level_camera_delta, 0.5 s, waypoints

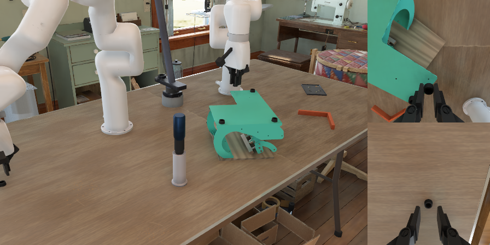R -543 560 844, 0 100 0, -77 0 -64, 31. L 206 428 1291, 0 100 0, -64 0 77, 17. Camera 616, 0 43 90, 100 0 0

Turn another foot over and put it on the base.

L500515500500500500494
